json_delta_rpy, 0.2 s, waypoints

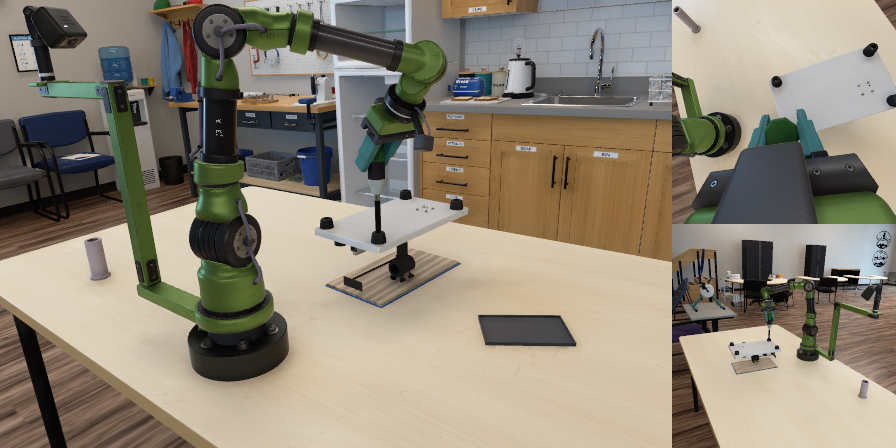R 283 -89 1054, 13 61 -78, 97 -23 -2, 36. Camera -481 -666 1258, 71 63 -32, 65 -76 -6

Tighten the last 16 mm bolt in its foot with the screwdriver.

{"arm": {"position": {"x": 0.0, "y": 0.0, "z": 1.0}, "rotation": {"roll": -0.2, "pitch": 0.1, "yaw": 0.0}, "grip": 0.28}}
